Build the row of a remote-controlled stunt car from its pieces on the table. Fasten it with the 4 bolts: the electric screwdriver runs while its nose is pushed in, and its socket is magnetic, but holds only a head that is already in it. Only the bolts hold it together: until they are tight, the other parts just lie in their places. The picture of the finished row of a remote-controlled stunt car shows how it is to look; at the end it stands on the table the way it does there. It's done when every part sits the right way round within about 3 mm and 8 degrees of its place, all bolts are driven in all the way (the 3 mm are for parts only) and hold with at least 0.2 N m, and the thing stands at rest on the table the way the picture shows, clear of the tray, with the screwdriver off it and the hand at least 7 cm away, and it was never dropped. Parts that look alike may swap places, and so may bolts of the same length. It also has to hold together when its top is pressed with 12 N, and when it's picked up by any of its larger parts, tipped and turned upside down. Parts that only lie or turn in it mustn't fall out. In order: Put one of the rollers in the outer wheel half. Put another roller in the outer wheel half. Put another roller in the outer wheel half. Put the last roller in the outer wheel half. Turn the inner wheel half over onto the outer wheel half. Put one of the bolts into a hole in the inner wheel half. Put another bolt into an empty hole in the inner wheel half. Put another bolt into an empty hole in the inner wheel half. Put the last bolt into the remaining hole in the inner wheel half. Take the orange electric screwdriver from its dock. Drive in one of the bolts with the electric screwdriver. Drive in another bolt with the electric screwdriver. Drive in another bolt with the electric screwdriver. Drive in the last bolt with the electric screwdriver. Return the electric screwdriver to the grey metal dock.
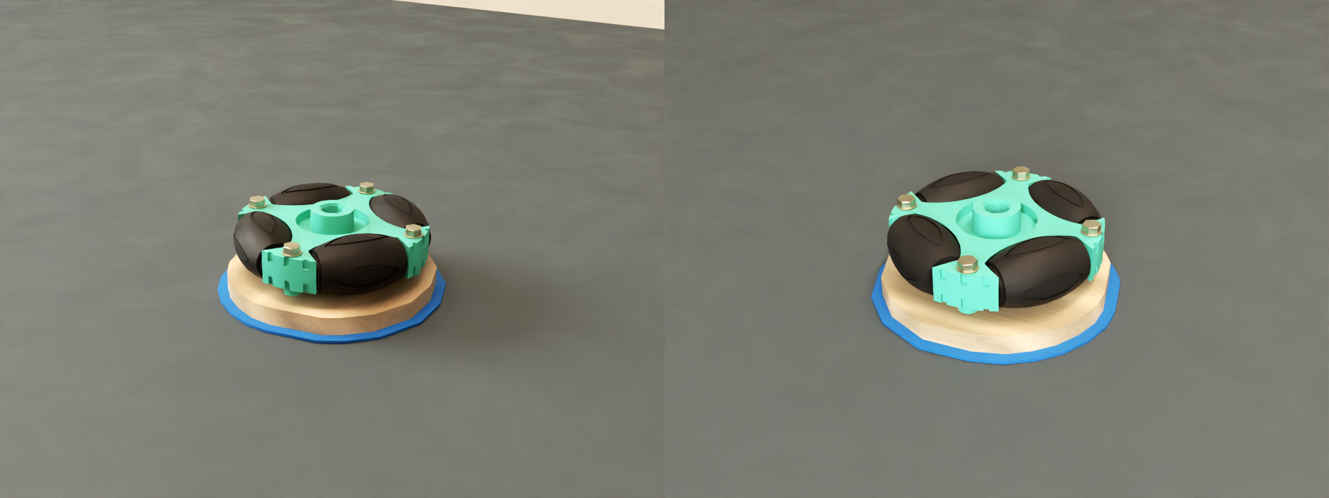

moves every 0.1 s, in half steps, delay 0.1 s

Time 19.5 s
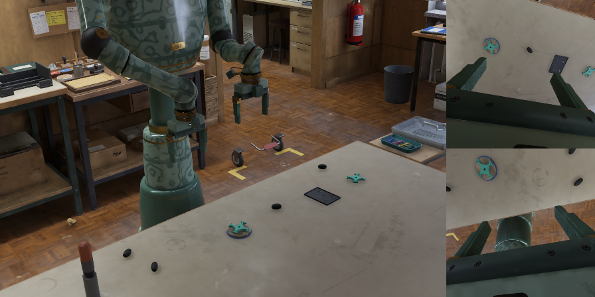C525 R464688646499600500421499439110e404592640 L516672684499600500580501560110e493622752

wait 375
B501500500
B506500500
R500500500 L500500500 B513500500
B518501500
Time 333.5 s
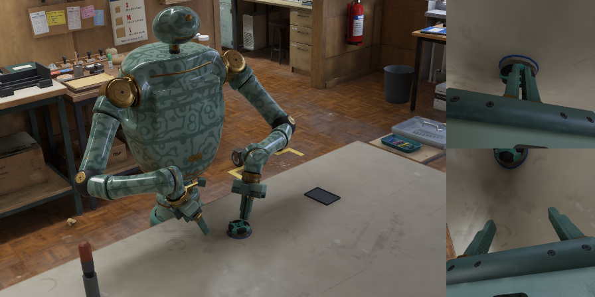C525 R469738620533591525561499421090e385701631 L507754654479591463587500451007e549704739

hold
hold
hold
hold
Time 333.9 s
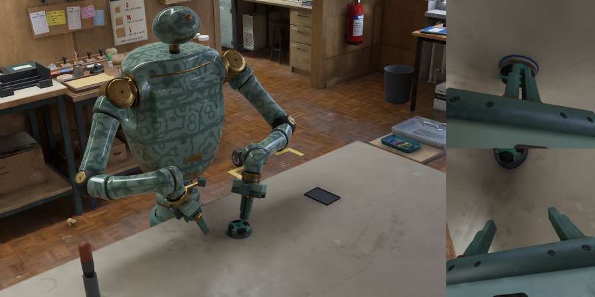C525 R469738620533591525561499421090e385701631 L507754654479591463587500451007e549704739

hold
hold
hold
hold
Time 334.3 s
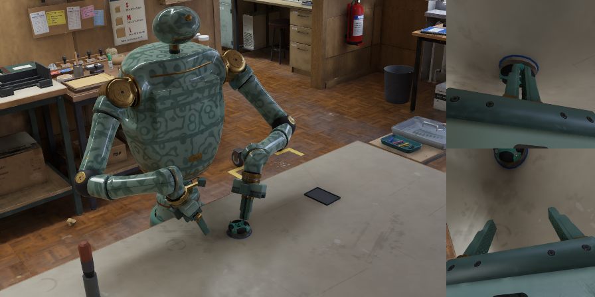C525 R469738620533591525561499421090e385701631 L507754654479591463587500451007e549704739

hold
hold
hold
hold
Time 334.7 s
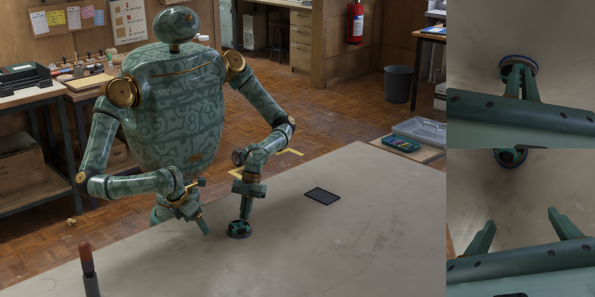C525 R469738620533591525561499421090e385701631 L507754654479591463587500451007e549704739

hold
hold
hold
hold
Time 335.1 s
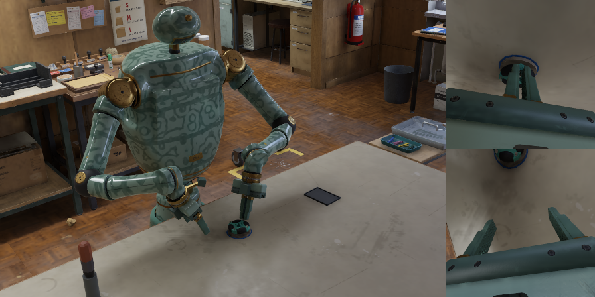C525 R469738620533591525561499421090e385701631 L507754654479591463587500451007e549704739

hold
hold
hold
hold
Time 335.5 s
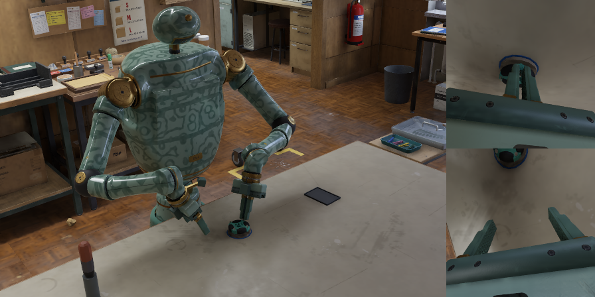C525 R469738620533591525561499421090e385701631 L507754654479591463587500451007e549704739

hold
hold
hold
hold
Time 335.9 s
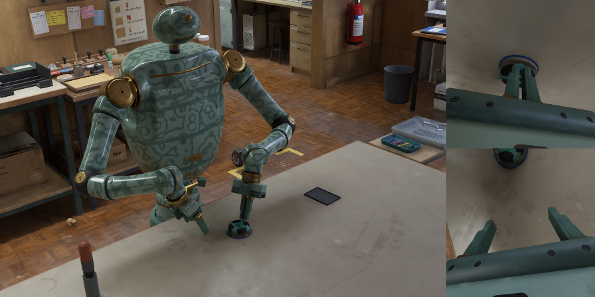C525 R469738620533591525561499421090e385701631 L507754654479591463587500451007e549704739

hold
hold
hold
hold
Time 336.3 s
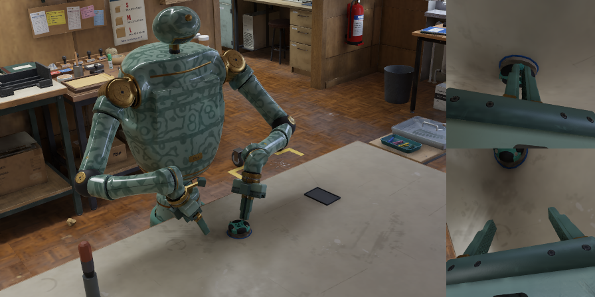C525 R469738620533591525561499421090e385701631 L507754654479591463587500451007e549704739

hold
hold
hold
hold
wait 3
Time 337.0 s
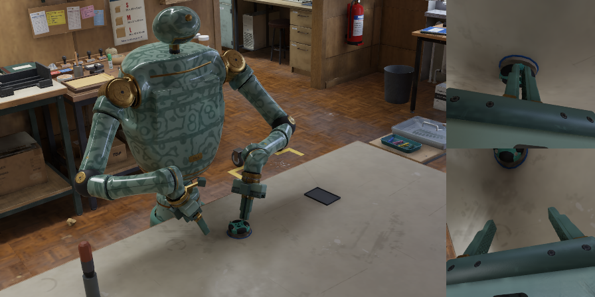C525 R469738620533591525561499421090e385701631 L507754654479591463587500451007e549704739

hold
hold
hold
hold
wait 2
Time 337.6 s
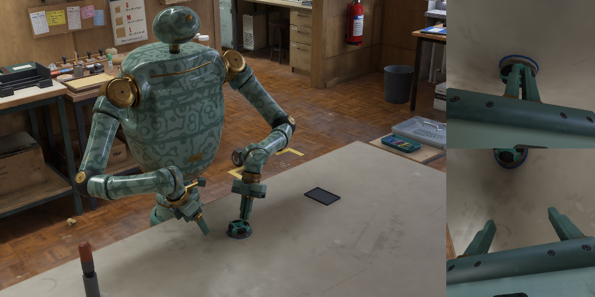C525 R469738620533591525561499421090e385701631 L507754654479591463587500451007e549704739

hold
hold
hold
hold
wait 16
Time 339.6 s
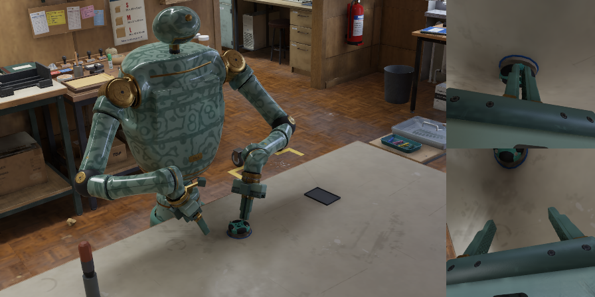C525 R469738620533591525561499421090e385701631 L507754654479591463587500451007e549704739

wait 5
R497496498500504500500 L499500502500500500510
R490488493501508503500
R477476487503514507460
R462464475504526512460e473466480
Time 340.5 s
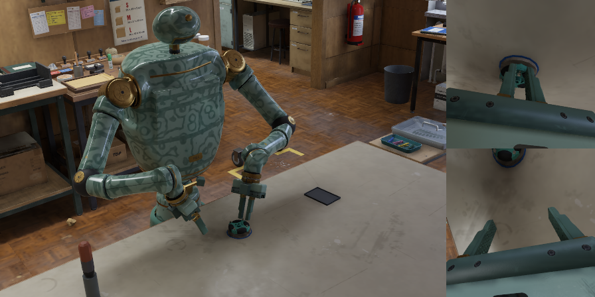C525 R467735618533591524556502417075e383699631 L507754655479591463587500451017e549704739

R448454463505536518473 L500498500
R437444451507542519500 L500492500
R429440444506544521500 L500486500
R426440446506546521500 L500480500501496506500
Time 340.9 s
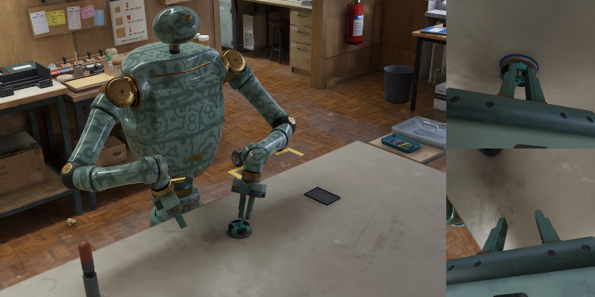C525 R455725609527594519532510406048e377692627 L507753654479591463587500451017e550703739

R423442446506548521500 L498476499504488512484
R419444441504548519500 L497474498506478521500
R417450438502550518500 L495478497507470529500
R419458437501550517500e466444494 L495484497512462537500
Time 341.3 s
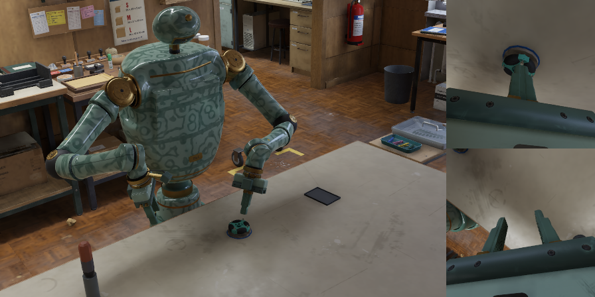C525 R438712596519597514493515401048e368680624 L506748654473589463592512462000e551702739

R422464436501548517500 L496488495517458540500
R421472435499548516500 L494488494518458541500
R419480434498550518500 L493488493520458542500
R416484435496550517500e480458501 L494490491523460542500
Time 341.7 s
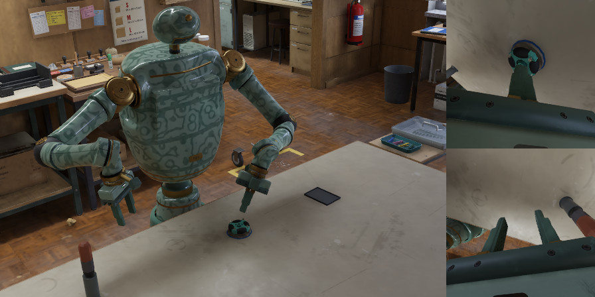C525 R420705582511599508455512411048e361670623 L505745653458583463590543496000e551703741

R415488436496550514500 L495490489525462543500
R417496438494548513500 L494490491526462541500
R426504441493542510500 L494492491528462540500
R443508452494532508500 L497496491530464542500
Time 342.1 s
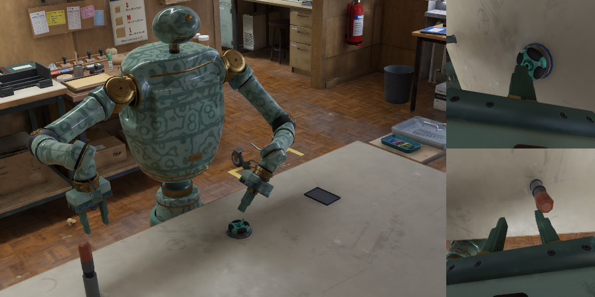C525 R402704568503600503425504434048e358663624 L503743650444574464568567532000e550704741

R462512467496522507500 L497498491531466540500
R482514483497512505500e501498498 L496500492534468539500
R494512494 L496502492536470540500
R498506499 L497502493537472542500
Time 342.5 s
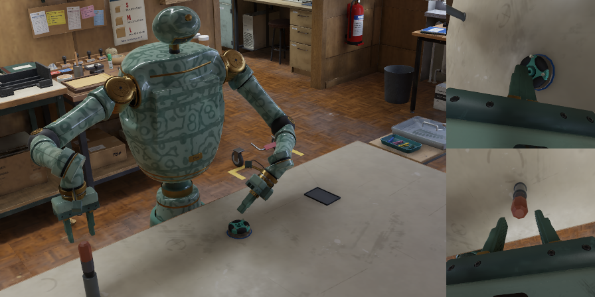C525 R395706561499600500416499446048e358662623 L502742648431564466533570563000e549704739

L497502493538472540500
L496504495542474538500
L497506498542476538500
R500500500 L495506497542478538500
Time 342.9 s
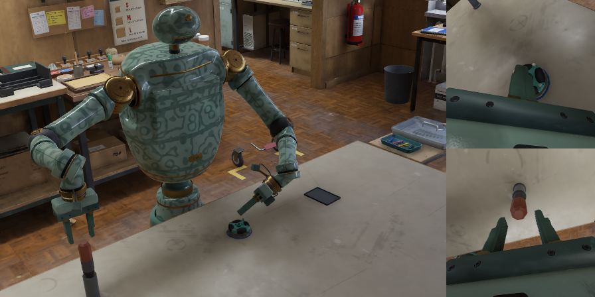C525 R395707561499600500416499446048e358662623 L502743646420551469498551586000e547704735

L495506497545480537500
L498508496543484533500
L498512496536488529500
L497514498529490522500
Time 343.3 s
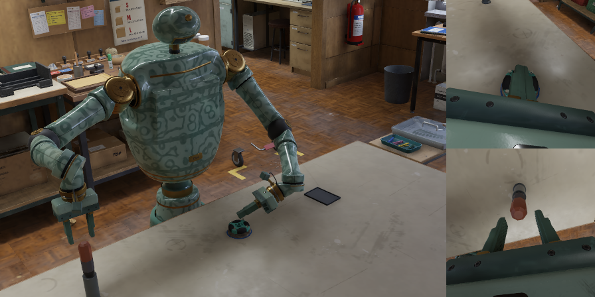C525 R395707561499600500416499446048e358662623 L501745645411536472475513596000e544704729

L498516499520494513500
L500514500510498507500
L502510501
L500504500
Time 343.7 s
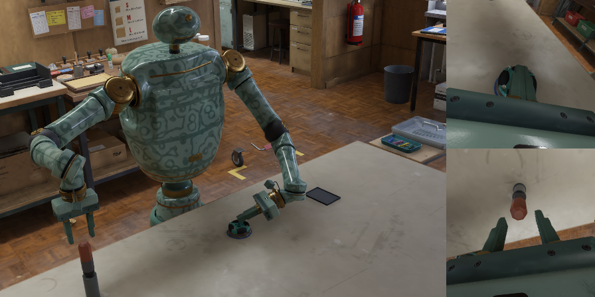C525 R395707561499600500416499446048e358662623 L501748644410533473472501596000e542704726

hold
L500500500
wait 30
R502506501
R502516501
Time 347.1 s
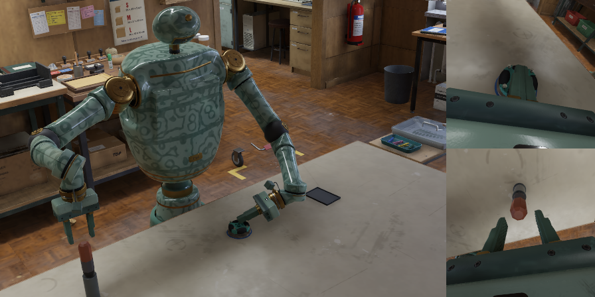C525 R395707561499600500416499446048e358662623 L501749644410533473472502596000e541704726

R503532499
R504542498
R504552498
R503558499
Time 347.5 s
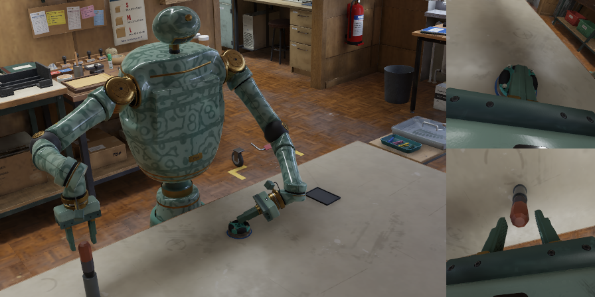C525 R396715561499600500416499446048e360667623 L501749644410533473472502596000e541704726

R502558501
R501554503
R499538502
R500522500
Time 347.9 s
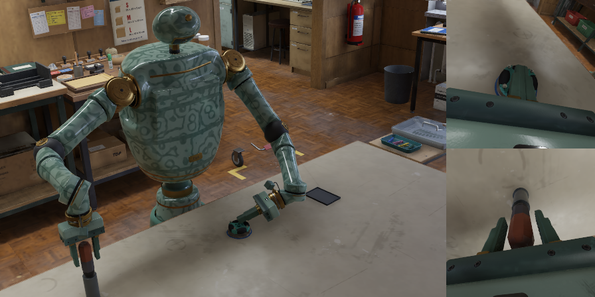C525 R396727561499600500416499446048e361671624 L501749644410533473472502596000e541704726

R501508498
hold
hold
R499498502500500500460
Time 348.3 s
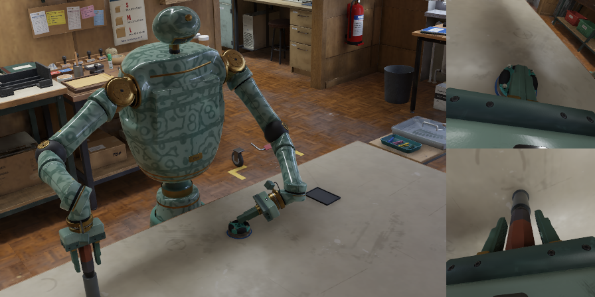C525 R396730561499600500416499446048e361673624 L501749644410533473472502596000e541704726

R499498502500500500460
R499498502501500498460
R500500500500500500490
R502500501500500500490
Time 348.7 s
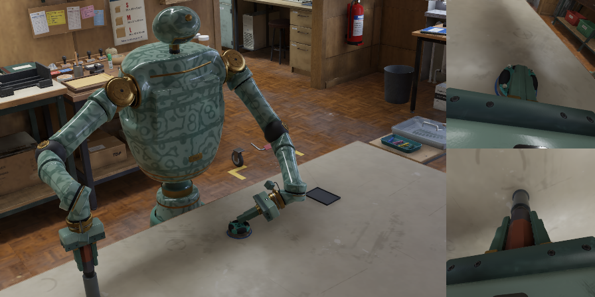C525 R396730561500600500416500446031e361673625 L501749644410533473472502596000e541704726

R500500500500500500490
hold
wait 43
L500502500
L500504500
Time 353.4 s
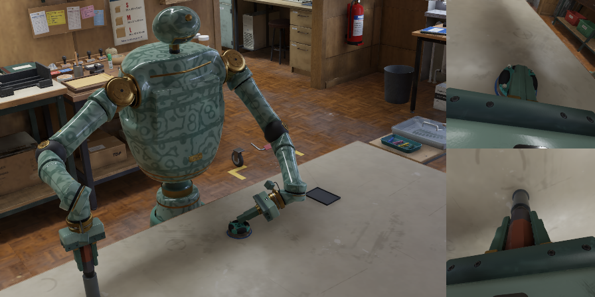C525 R396730561499600500416500446031e361673624 L501749644410533473472502596000e541704726

L500504500
L499504502
L499504502
L500504500
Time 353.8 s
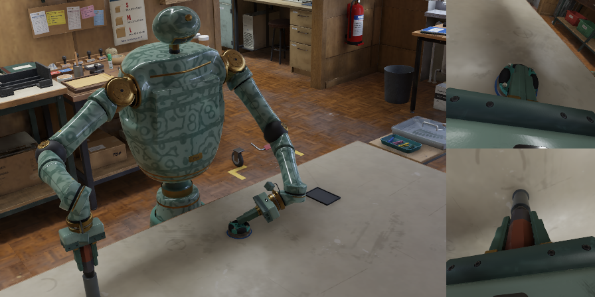C525 R396730561499600500416500446031e361673624 L501750644410533473472502596000e540704725

L500504500
hold
hold
hold
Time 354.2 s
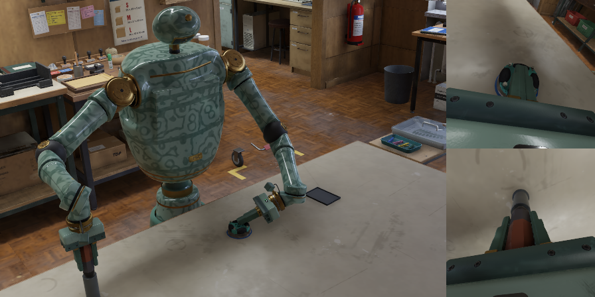C525 R396730561499600500416500446031e362673624 L501750644410533473472502596000e540704725

hold
Le492506502
hold
L499504502
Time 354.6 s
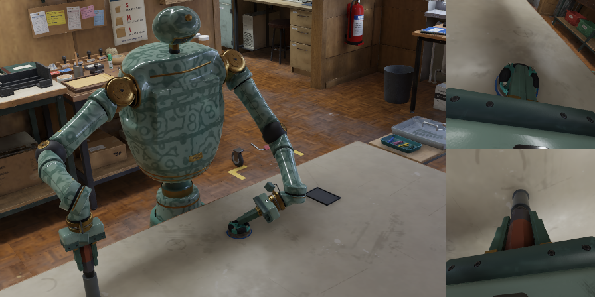C525 R396730561499600500416500446031e361673624 L501750644410533473472502596000e539705725

hold
R499496502
R499490502
R499480502
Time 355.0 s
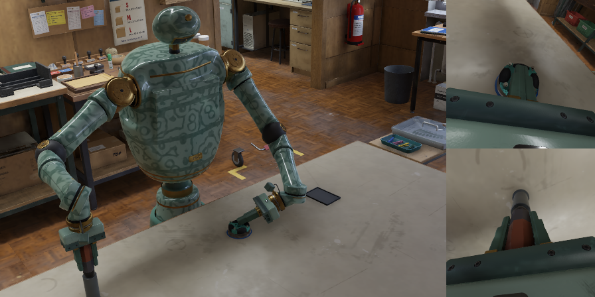C525 R396729561499600500416500446031e361672625 L501750644410533473472502596000e539705725

R499472502
R498458503
R498448503
R497444501
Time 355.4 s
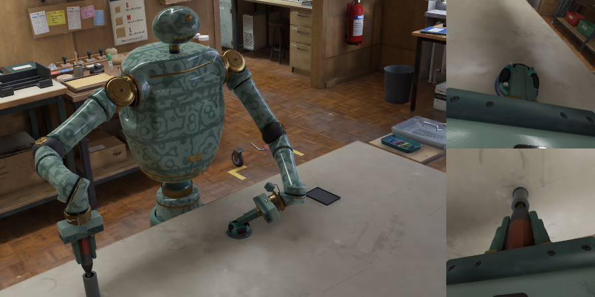C525 R395723561499600500416499446031e360670624 L501750644410533473472502596000e539705725

R500442500
R502442501
R503442502
R505442503
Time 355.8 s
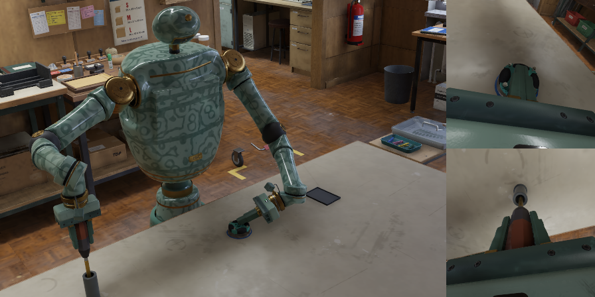C525 R396710561499600500416500446031e359664623 L501750644410533473472502596000e539705725

R507442504500498500500
R519454515500494500500
R534468528500488500500
R554484545500480500500
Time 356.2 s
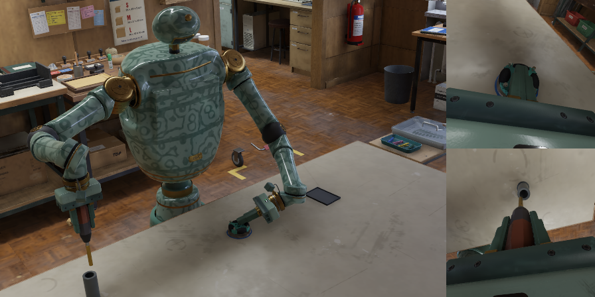C525 R399700563499600500418499443031e359660622 L501750644410533473472502596000e539705725

R568496560501476498500
R576502567501472498500
R580504567500470500500
R582504564500470500500
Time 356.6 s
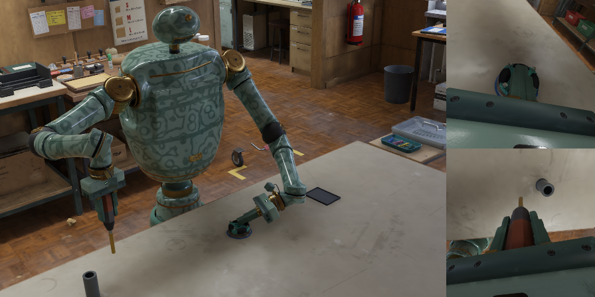C525 R414699576499600499431499428031e359661622 L501750644410533473472502596000e539705725

R585504564501470498500e534514482
R589506569501470498500
R589506571501470498500e549512477
R584504568501470498500
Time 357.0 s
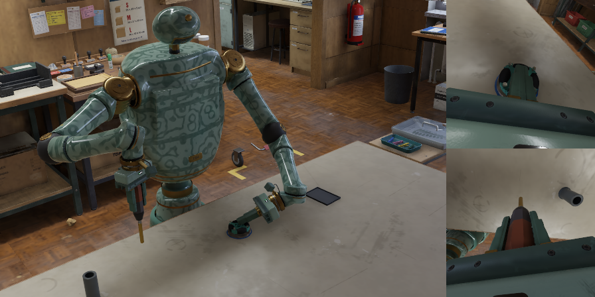C525 R433701591499600499449499414031e366664619 L501750644410533473472502596000e539705725

R579504565501470498500
R578506566502470501500e560504478
R578506566500470500500
R581506566501472498500
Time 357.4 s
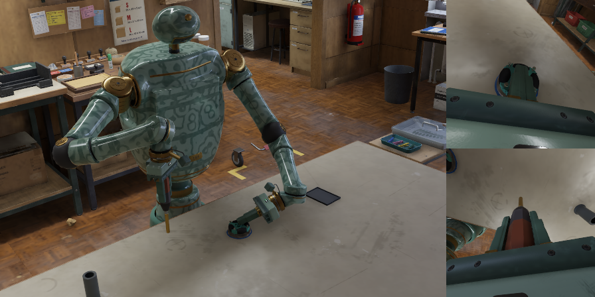C525 R450702606499600499470499405031e379666614 L501750644410533473472502596000e539705725

R584510568501472498500e580508484
R586506566501470498500
R583500562501470498500
R581500566500470500500
